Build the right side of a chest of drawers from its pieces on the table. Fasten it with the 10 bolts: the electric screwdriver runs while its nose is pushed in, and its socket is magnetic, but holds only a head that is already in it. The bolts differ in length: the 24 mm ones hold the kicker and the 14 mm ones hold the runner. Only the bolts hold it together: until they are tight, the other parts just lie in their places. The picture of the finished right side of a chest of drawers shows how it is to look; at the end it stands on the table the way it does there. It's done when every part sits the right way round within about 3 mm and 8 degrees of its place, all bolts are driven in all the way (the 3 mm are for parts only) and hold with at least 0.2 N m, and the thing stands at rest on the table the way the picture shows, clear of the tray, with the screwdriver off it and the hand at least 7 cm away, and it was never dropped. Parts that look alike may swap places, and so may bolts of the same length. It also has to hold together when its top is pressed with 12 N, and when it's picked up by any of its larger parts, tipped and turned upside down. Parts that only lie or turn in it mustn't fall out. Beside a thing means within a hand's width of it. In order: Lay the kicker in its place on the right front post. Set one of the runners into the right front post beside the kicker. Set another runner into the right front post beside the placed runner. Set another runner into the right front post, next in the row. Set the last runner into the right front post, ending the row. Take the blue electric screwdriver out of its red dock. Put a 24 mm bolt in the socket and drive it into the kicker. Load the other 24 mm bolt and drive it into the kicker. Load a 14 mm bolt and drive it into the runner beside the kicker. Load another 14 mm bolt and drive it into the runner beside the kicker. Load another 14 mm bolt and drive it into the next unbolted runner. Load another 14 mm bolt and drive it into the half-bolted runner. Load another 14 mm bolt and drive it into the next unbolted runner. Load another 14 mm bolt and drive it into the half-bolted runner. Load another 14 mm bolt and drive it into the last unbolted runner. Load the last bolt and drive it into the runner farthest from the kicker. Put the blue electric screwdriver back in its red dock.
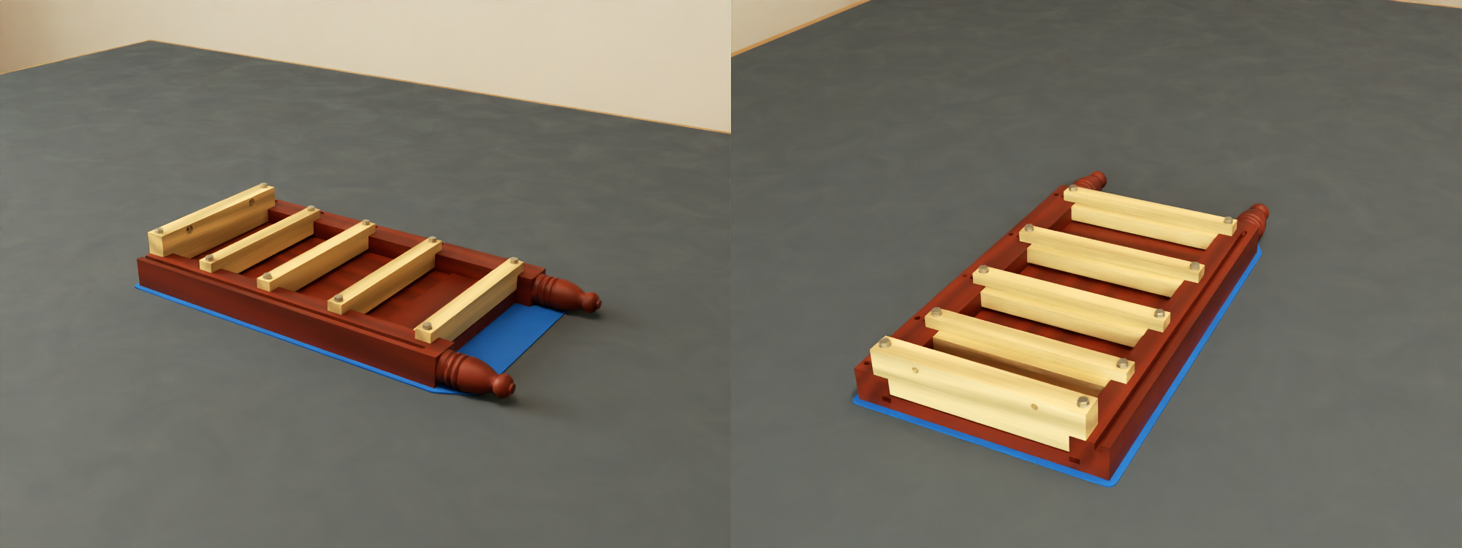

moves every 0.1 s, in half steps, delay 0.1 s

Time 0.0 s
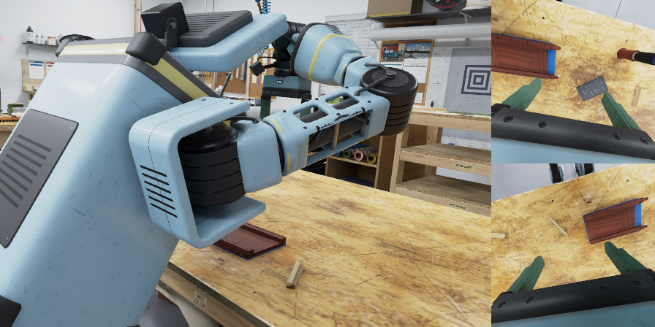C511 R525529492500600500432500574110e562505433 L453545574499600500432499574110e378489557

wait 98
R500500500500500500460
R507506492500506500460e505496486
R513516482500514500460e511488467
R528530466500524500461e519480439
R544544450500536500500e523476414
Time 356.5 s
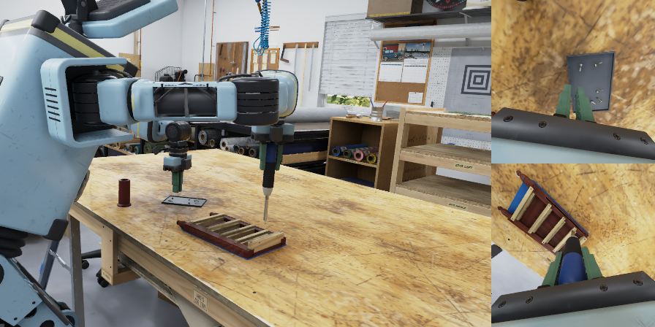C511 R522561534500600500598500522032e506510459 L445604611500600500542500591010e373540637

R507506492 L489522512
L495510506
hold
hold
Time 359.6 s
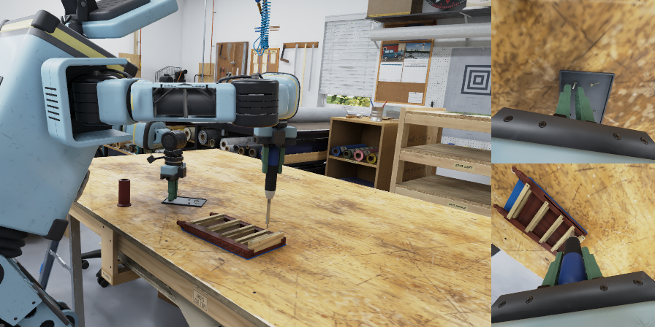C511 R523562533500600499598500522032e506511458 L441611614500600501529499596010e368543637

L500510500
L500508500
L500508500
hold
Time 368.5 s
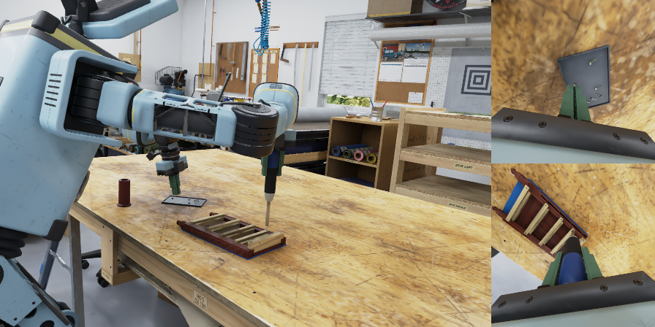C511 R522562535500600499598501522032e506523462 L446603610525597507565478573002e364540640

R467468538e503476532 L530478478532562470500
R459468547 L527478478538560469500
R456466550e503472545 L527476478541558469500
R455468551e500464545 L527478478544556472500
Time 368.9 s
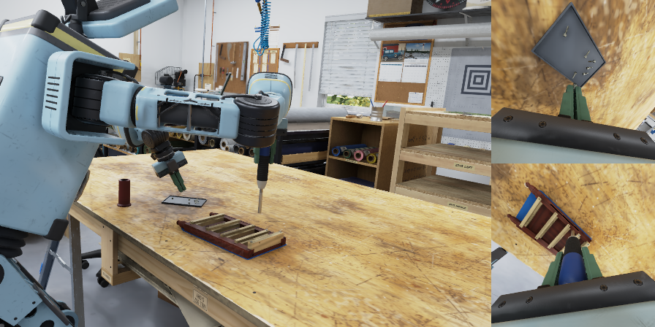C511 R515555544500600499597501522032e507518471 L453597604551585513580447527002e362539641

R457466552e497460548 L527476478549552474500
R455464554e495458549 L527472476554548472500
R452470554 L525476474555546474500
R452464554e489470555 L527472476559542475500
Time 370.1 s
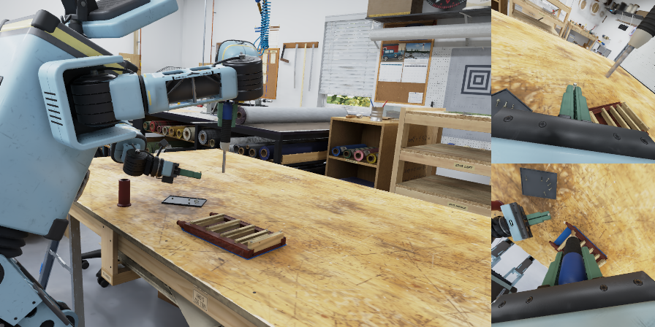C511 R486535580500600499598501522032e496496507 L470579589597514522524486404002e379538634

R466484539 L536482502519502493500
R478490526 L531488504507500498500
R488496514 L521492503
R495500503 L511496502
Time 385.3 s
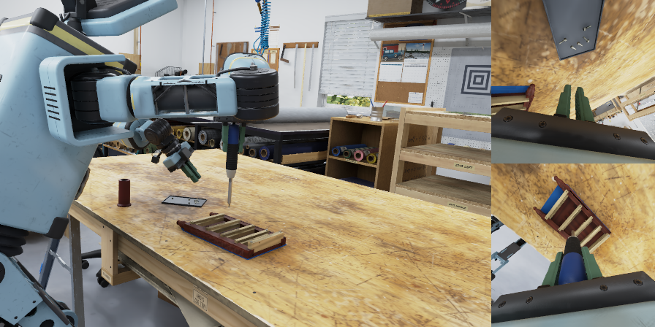C511 R496551531500600500598500522032e505508454 L464589606559580514526465590009e363553634

R519518442 L491510522451432516500e519520490
R516520445e485512441 L490512520456430517500
R515520449 L490512520460426518500
R513518458 L491510519464424519500
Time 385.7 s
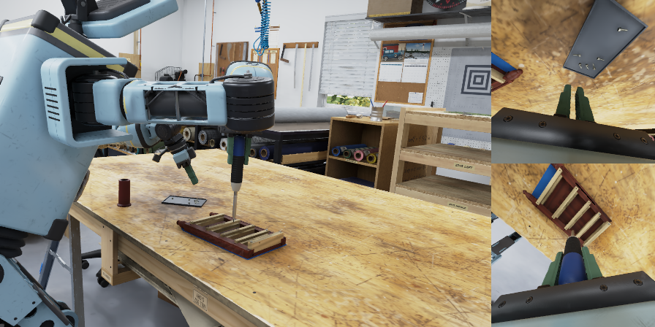C511 R500556519500600500598500522032e501511441 L462592611541591510476500597009e368557631

R510522464 L490514518467424519500
R508518473 L490512520472422520500
R506516481 L489512522476420521500e530502484
R503510487 L488510519480420523500
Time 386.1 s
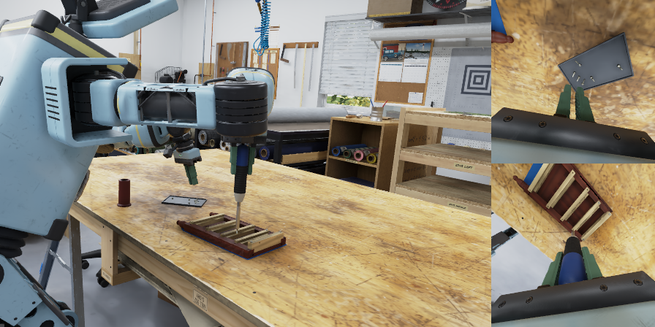C511 R502561511500600500597500522032e499513435 L459595615521598506425513565009e374559626

R502506491 L489512522483422522500
L490516523487432521500
L491524529493446517500
L491532535498470509500
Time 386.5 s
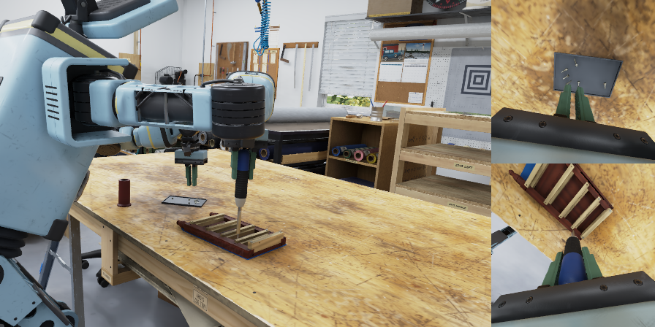C511 R503562510500600499598500522032e498513433 L457598620503600501401503514009e380559622

L492538536500488503500
L495532527
L497522516
L499510507
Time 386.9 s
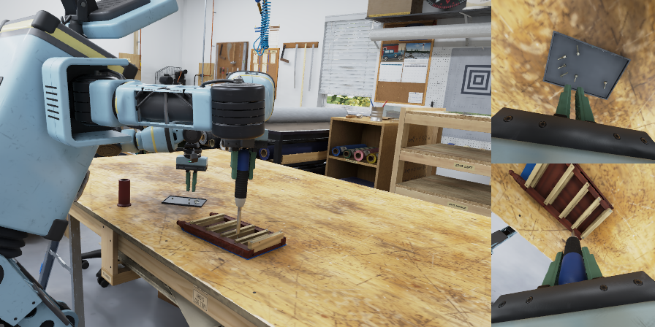C511 R502562510500600499598500522032e498513433 L456606627500600500400500504009e379561622

hold
hold
hold
L499500502
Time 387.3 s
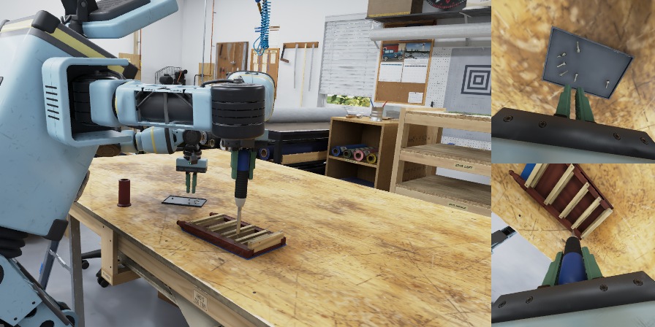C511 R502562510500600499598500522032e498513433 L456606627500600501400500504009e379561622

hold
hold
hold
hold
hold
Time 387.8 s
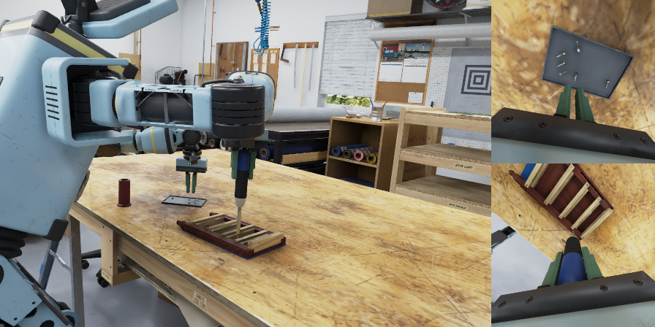C511 R502562510500600499598500522032e498513433 L456606628500600501400500504009e379561622

hold
hold
hold
hold
hold
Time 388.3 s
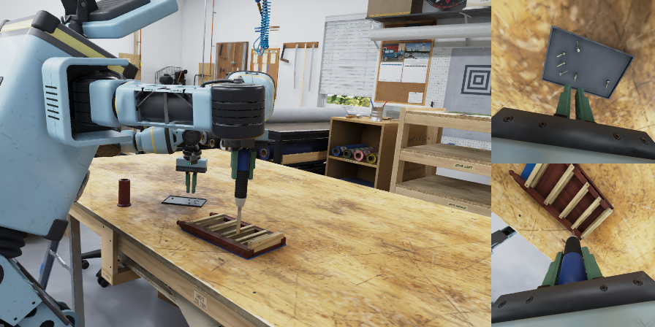C511 R502562510500600499598500522032e498513433 L456606628500600501400500504009e379561622

hold
hold
hold
hold
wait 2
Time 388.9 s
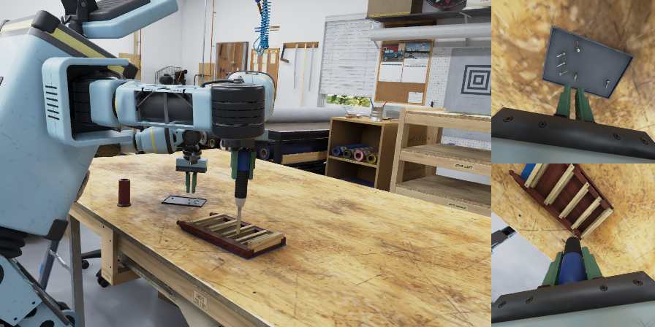C511 R502562510500600499598500522032e498513433 L456606628500600501400500504009e379561622

hold
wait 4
L500500497
L501504496
L501508493
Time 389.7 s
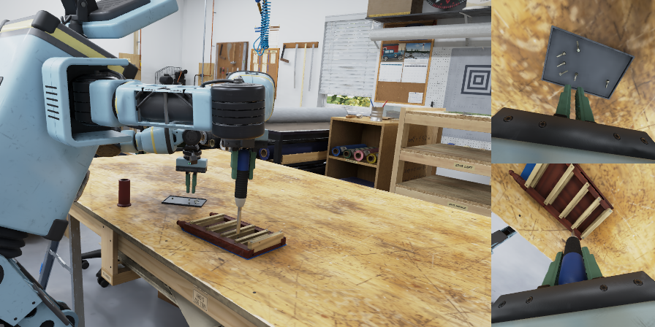C511 R502562510500600499598500522032e498513433 L456606627500600501400500504009e379561622

L498508493
L498506493
L498506496
L500508494
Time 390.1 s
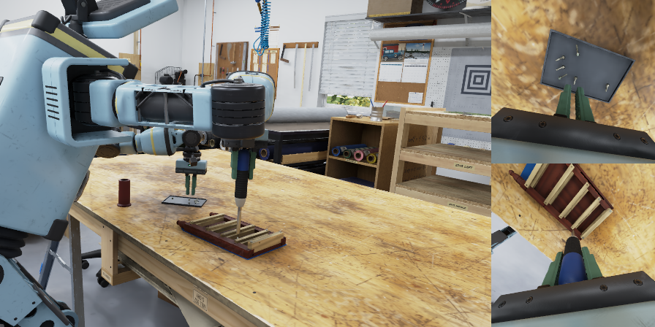C511 R502562510500600499598500522032e498513433 L456608626500600501400500504009e379562621

L498508493
L498508493
L500508497
L501510498
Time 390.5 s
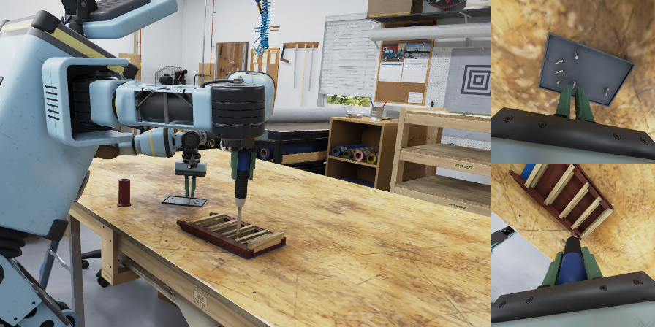C511 R502562510500600499598500522032e498513433 L455610625500600501400500504009e378563621

L500510500
L500510500
L499510502
L499508502
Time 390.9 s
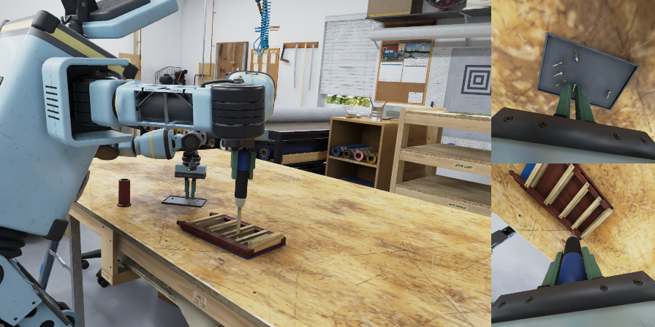C511 R502562510500600499598500522032e498513433 L455612625500600501400500504009e378564620

hold
L500500500
hold
hold
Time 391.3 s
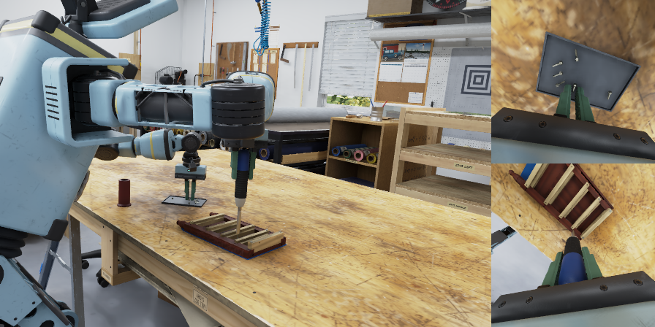C511 R502562510500600499598500522032e498513433 L455612625500600501400500504009e378564620

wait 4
L500500500500500500497
hold
L498500499500500500497
hold
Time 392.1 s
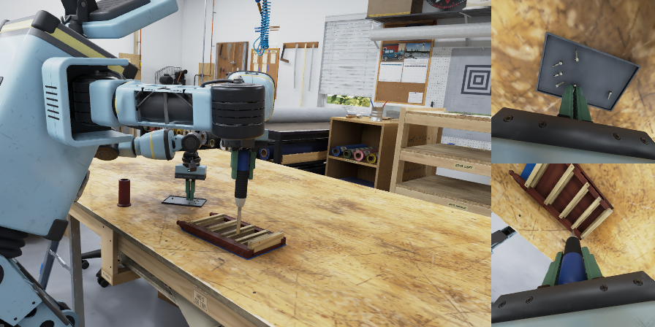C511 R502562510500600499598500522032e498513433 L455612625500600501400500504002e378564620

L499500502
hold
hold
L500500500500500500505
hold
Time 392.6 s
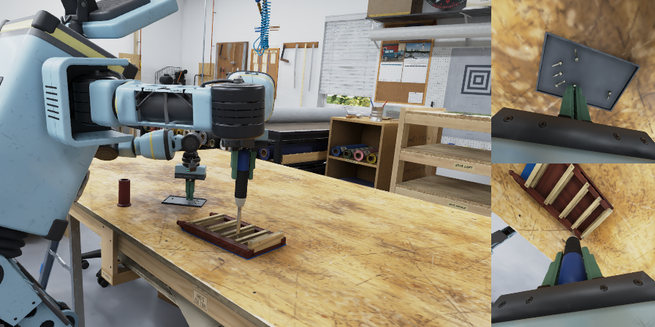C511 R502562510500600499598500522032e498513433 L455612625500600501400500504002e378564620

hold
hold
hold
hold
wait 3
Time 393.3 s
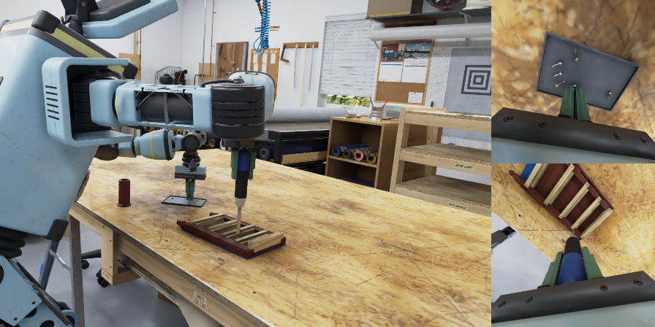C511 R502562510500600499598500522032e498513433 L455612625500600501400500504002e378564620

hold
hold
hold
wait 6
R499500504
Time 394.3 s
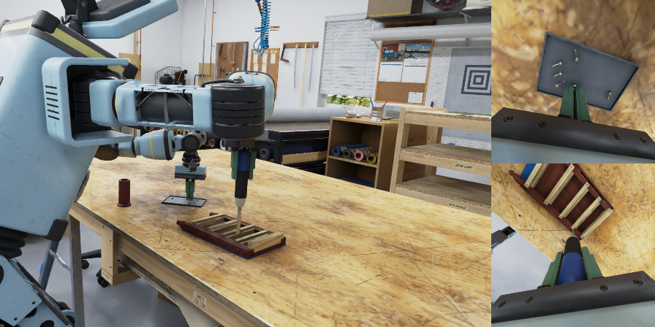C511 R502562510500600499598500522032e498513433 L455612625500600501400500504002e378564620

R498504514
R498508514
R499510507
R500508500
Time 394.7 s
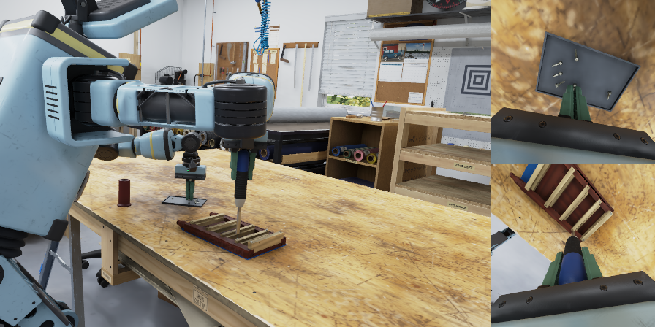C511 R502564512500600499597500522032e499514436 L455612625500600501400500504002e378564620

R500508500
R500508500
R500508500
R500508500
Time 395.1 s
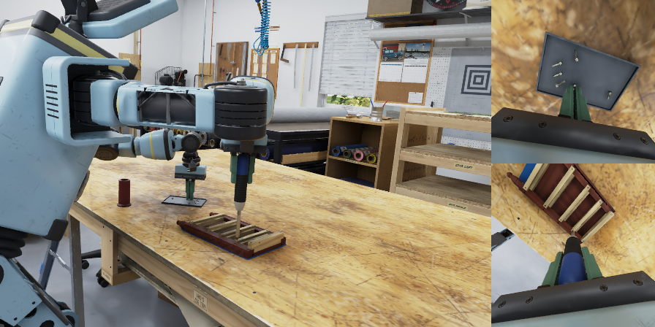C511 R502566512500600499598500522032e499514436 L455612625500600501400500504002e378564620

R500508500
R500510500
hold
R501506498
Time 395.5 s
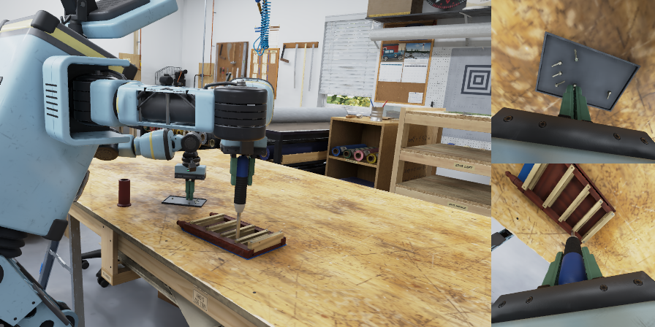C511 R502567512500600499598500522032e499515436 L455612625500600501400500504002e378564620

hold
R501506498
R501508498
R500508500
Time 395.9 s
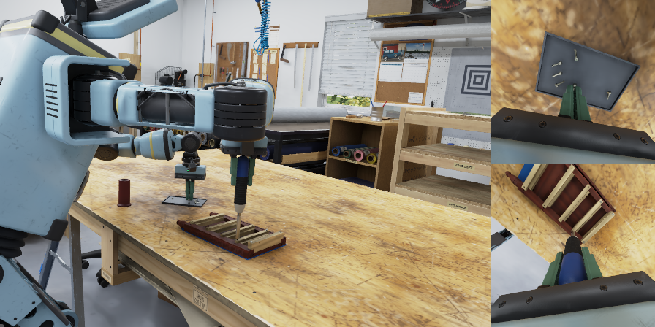C511 R502567512500600499598501522032e499515435 L455612625500600501400500504002e378564620

hold
R499506502
hold
R497508500
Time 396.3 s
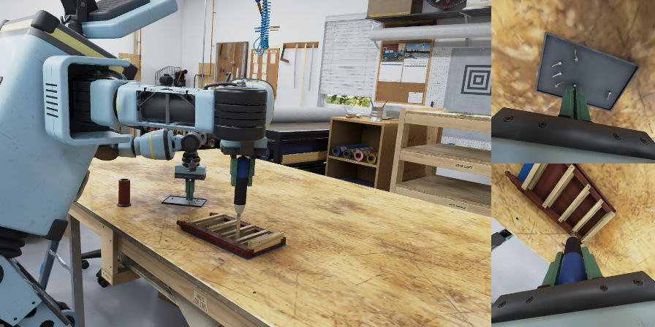C511 R502568512500600499598500522032e499515436 L455612625500600501400500504002e378564620

R498508499
hold
R503506497
hold
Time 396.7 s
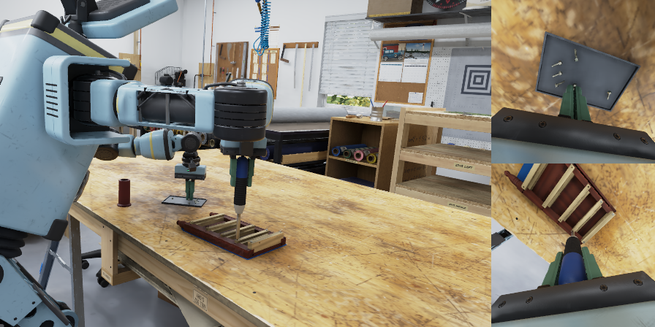C511 R502568512500600499598500522032e499515435 L455612625500600501400500504002e378564620

R501508498
hold
R500508500
hold
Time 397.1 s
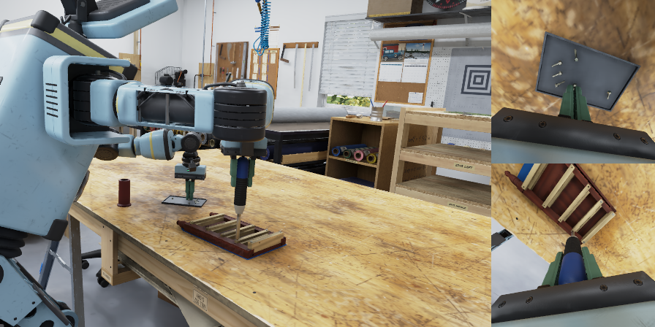C511 R502568512500600500598500522032e499515435 L455612625500600501400500504002e378564620

hold
hold
R500508500
hold
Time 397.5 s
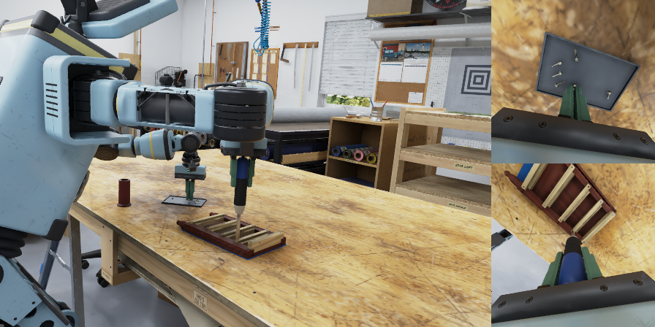C511 R502568512500600499598500522032e499515435 L455612625500600501400500504002e378564620

hold
hold
R501508498
hold
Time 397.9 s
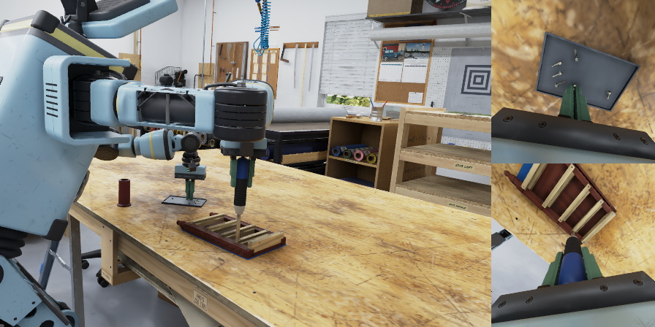C511 R502568512500600499598500522032e499515435 L455612625500600501400500504002e378564620

hold
R500508500
hold
hold
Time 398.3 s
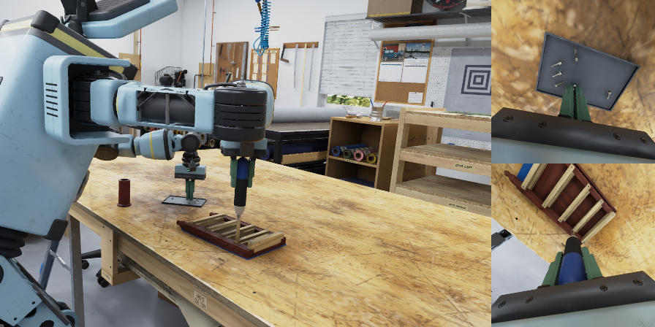C511 R502568512500600499598500522032e499515435 L455612625500600501400500504002e378564620

hold
R500508500
hold
hold
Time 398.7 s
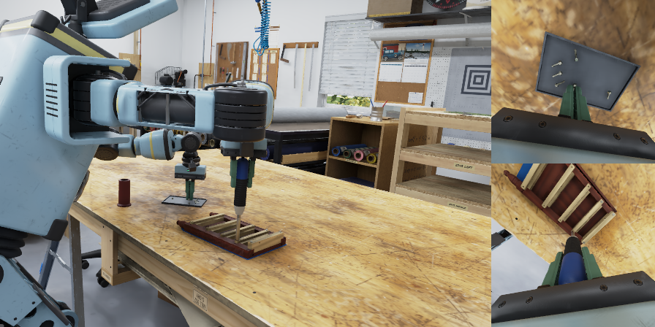C511 R502569512500600499598500522032e499515436 L455612625500600501400500504002e378564620

R501508498
hold
hold
R500508500
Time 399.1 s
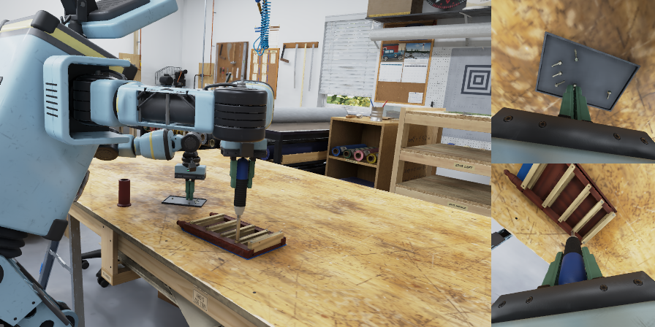C511 R502569512500600499597500522032e499515435 L455612625500600501400500504002e378564620

hold
hold
hold
hold
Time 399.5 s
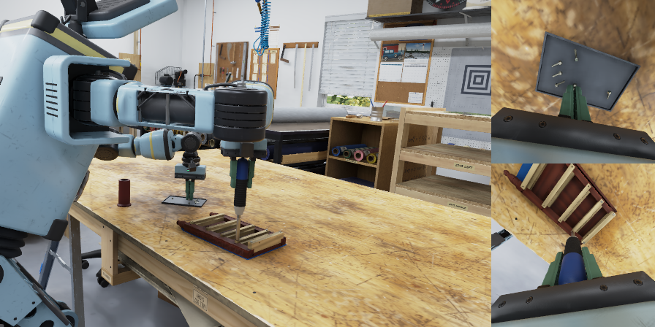C511 R502569512500600499598500522032e499515436 L455612625500600501400500504002e378564620

R501510498
hold
R501508498
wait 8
Re488656519
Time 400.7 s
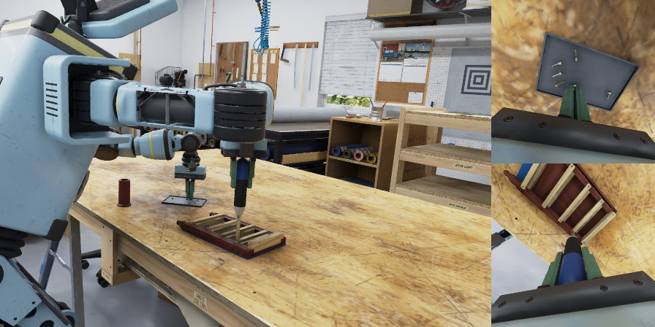C511 R502569512500600499597500522032e499515435 L455612625500600501400500504002e378564620

hold
hold
hold
hold
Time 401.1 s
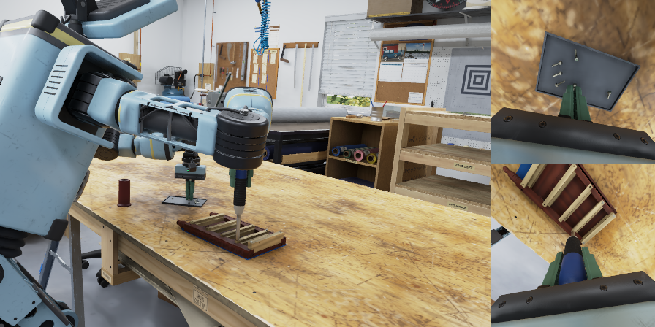C511 R502569513500600498597500524032e499532439 L455612625500600501400500504002e378563620

hold
hold
R500508500
hold
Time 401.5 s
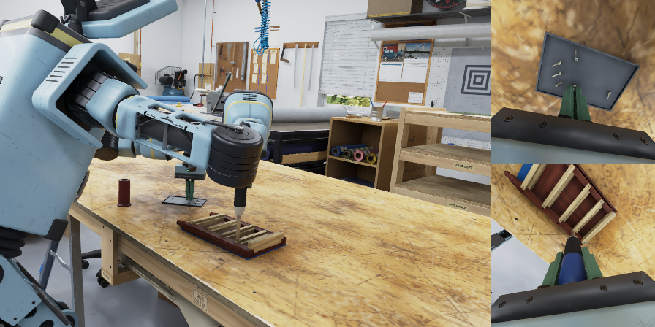C511 R502569512500600500598500522032e498535438 L455612625500600501400500504002e378563620

hold
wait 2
L502496501
R501506498 L502490501
R501504498 L503480500501506498500
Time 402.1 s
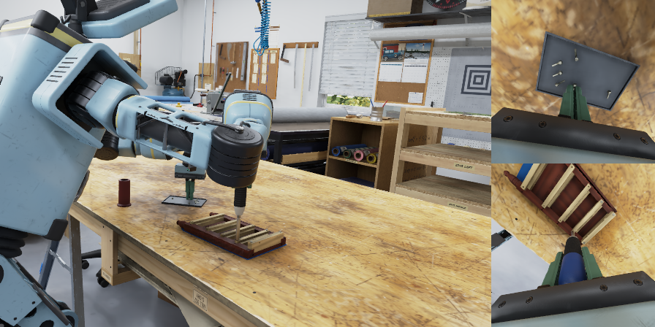C511 R502569512500600500598500522032e498535438 L455611625500600501400500504002e378563620

R501500498 L505474494502518494500
R501494498e503488500 L508472488504536490500
R500488500 L509478484509558484500
R502484501e505484504 L509482481513572479500
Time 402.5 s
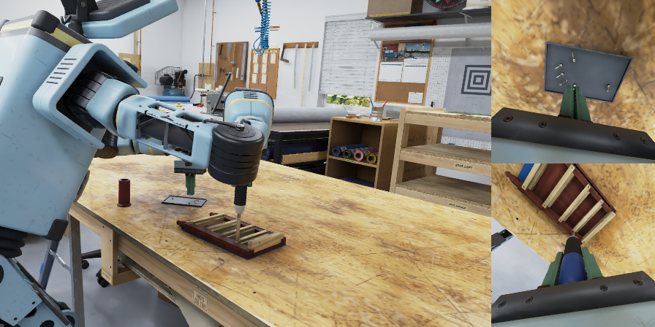C511 R502568512499600500598501522032e498533438 L457606623509600504405507532002e376562623

R506476505 L510484477517578478500
R514478515e510486516 L510484477521578476500
R524484527e513486528 L511486478524578479500
R532486536e516486536 L511484478530578481500
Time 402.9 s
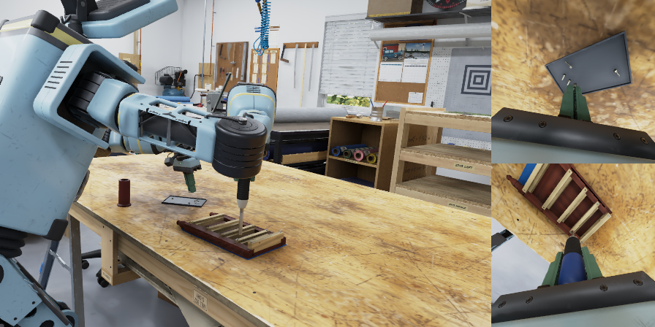C511 R506564515500600499598501522032e500530442 L459602617529595508443511581002e368562627

R538490541e515488540 L511484478534576482500
R542492543e514486542 L510484477537574482500
R544494541 L511480475540572482500
R541500538 L510486474544570483500
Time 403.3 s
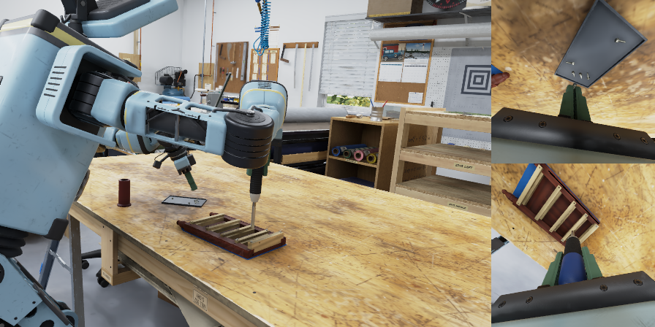C511 R515562524499600499598501522032e504528451 L462598612548587512497488599002e363559631

R536502535 L511482475549568484500
R530504529 L511480475553566485500e488478519
R523506523e504498522 L509482478556562485500
R517504517 L509482478557560486500
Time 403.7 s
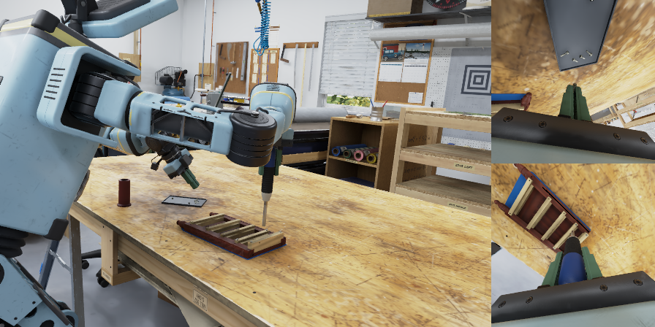C511 R522564531499600499598501522032e505528459 L464594607565574516540449576002e360554635

R511502512 L509482478562556488500
L510482477564554487500
R500500503 L510480477566550489500
R500498500 L507480477570546490500
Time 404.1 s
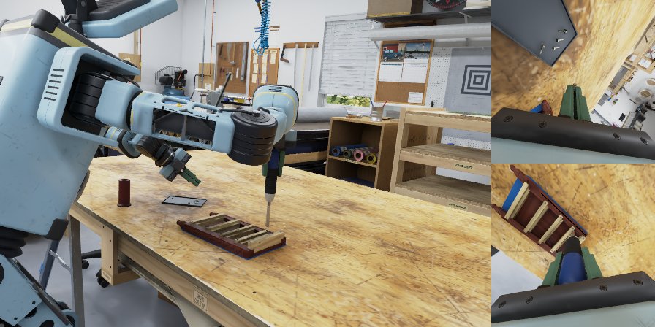C511 R523564533500600499598500522032e505528460 L466590602579559519555419522002e360551637

L508480475573544490500
L508480475575540491500e520480504
L508478475575536491500
L507480477577532491500
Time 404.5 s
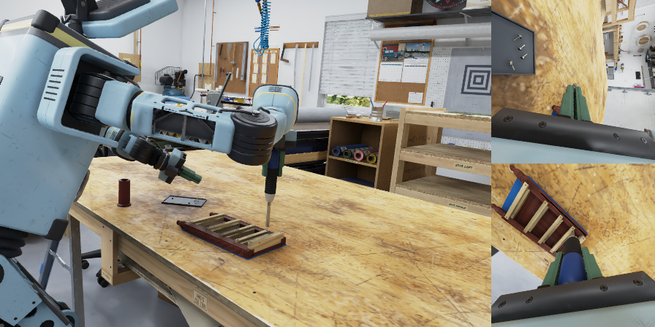C511 R523564533500600499598501522032e505528460 L468585596589540521545421459002e364547637

L507482477580528491500
L508482475582524492500e538482493
L507480477582520492500
L509478478578516494500
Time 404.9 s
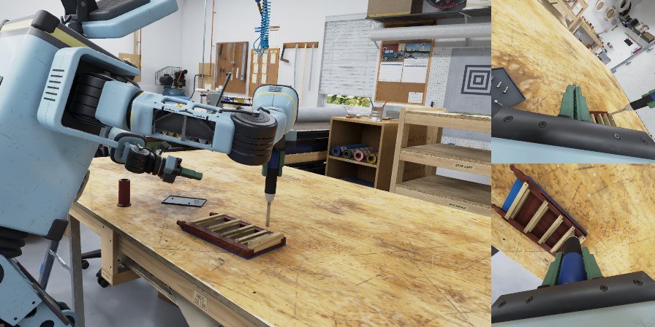C511 R523564533500600499598500522032e505528460 L469581591596520522528461412002e372543636

L513480479568510493500
L520482486552506495500
L530484497528504498500
L531486504511502499500e524482494
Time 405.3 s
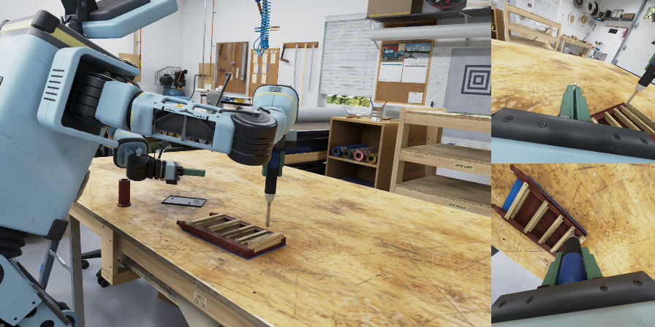C511 R523564533500600499598500522032e505528460 L474577588597507522522497403002e379541633

L523492504
L513496503
L504496501500500500500
hold
